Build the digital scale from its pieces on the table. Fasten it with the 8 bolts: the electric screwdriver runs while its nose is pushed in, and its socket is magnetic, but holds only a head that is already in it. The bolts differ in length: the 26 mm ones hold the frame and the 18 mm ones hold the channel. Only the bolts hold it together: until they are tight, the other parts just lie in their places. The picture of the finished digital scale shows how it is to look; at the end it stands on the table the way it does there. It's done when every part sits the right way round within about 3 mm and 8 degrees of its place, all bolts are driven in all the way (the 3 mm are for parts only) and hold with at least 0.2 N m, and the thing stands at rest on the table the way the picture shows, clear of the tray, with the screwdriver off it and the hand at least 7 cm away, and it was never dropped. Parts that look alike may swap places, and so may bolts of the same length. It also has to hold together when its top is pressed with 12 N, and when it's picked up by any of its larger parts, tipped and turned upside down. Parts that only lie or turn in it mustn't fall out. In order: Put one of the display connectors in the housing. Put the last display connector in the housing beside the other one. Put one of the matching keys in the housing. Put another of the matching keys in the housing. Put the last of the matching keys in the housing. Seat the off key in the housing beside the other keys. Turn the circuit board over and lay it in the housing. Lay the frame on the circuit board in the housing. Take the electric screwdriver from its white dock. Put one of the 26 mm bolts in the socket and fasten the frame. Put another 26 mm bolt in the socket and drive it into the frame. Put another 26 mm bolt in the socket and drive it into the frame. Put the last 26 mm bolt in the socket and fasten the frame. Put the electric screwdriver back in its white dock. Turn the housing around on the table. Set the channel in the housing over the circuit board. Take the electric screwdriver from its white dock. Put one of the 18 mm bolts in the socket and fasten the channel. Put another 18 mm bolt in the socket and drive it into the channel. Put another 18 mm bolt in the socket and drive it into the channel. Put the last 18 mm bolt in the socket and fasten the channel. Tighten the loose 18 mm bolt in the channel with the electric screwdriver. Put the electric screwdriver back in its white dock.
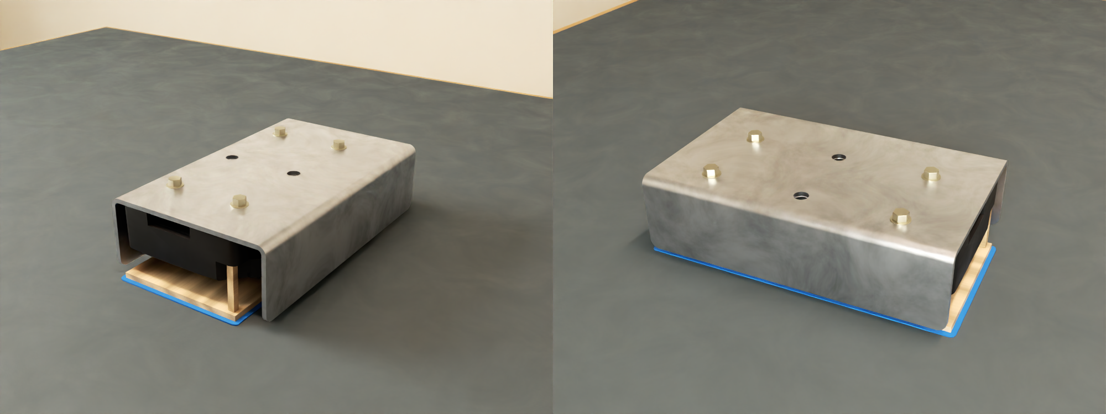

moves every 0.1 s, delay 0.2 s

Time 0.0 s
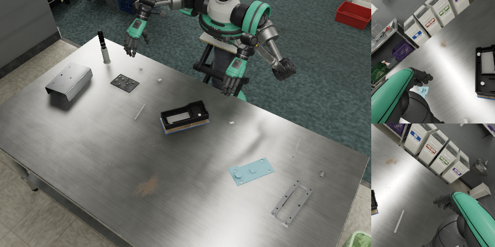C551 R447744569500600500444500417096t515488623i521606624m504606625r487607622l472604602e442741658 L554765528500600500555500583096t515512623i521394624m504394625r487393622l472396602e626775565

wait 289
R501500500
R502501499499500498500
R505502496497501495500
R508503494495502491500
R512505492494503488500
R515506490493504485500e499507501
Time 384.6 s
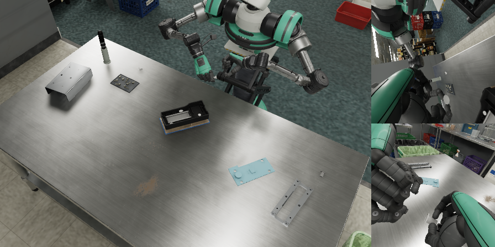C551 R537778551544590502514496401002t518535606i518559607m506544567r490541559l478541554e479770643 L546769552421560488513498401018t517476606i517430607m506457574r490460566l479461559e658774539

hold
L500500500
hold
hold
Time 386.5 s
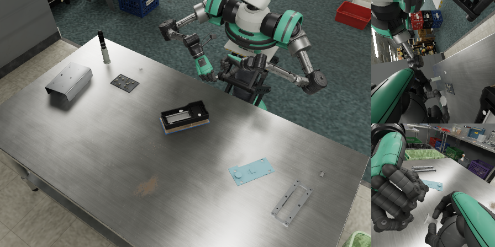C551 R538778550545589502516494402002t518535606i518559607m506544567r490541559l478541554e479770643 L545769552421560488514498401018t517476606i517430607m506457574r490460566l479461559e657774539

Ri500497499
hold
hold
Rt500503498
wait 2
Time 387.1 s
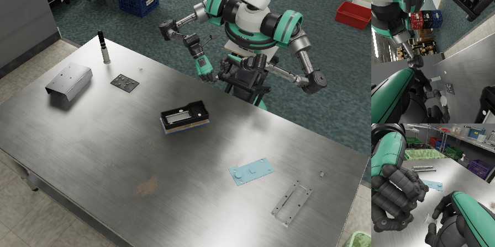C551 R538778550545589502516494402001t518535606i518559608m506544567r490541559l478541554e479770643 L545769552421560488514498401018t517476606i517430607m506457574r490460566l479461559e657774539

hold
hold
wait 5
Rt500503499
hold
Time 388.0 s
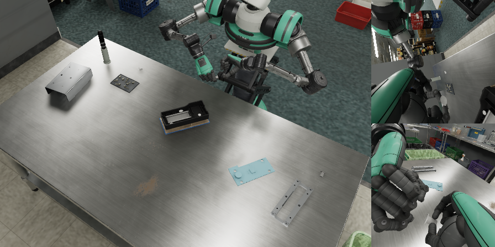C551 R538778550545589502516494402001t517535606i518559608m506544567r490541559l478541554e479770643 L545769552421560488514498401018t517476606i517430607m506457574r490460566l479461559e657774539

Ri501497498
hold
hold
hold
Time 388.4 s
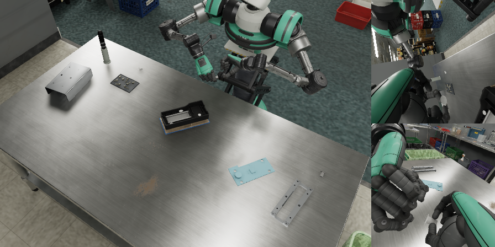C551 R538778550545589502516494402001t517535606i519559607m506544567r490541559l478541554e479770643 L545769552421560488514498401018t517476606i517430607m506457574r490460566l479461559e657774539

hold
hold
Rt501503498
hold
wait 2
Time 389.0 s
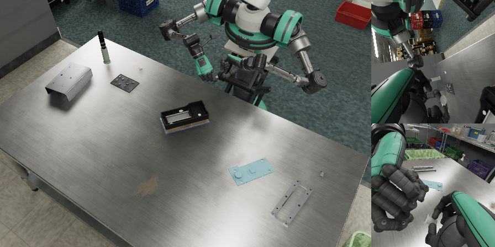C551 R538778550545589502516494402001t518535606i519559607m506544567r490541559l478541554e479770643 L545769552421560488514498401018t517476606i517430607m506457574r490460566l479461559e657774539

hold
Ri500498499
hold
hold
hold
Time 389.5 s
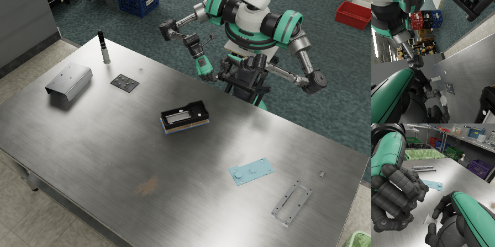C551 R538778550545589502516494402002t518535606i518559607m506544567r490541559l478541554e479770643 L545769552421560488514498401018t517476606i517430607m506457574r490460566l479461559e657774539

L500501500499501501500
L499504499496503505500
L498506499493504508500
L498508498491504510500
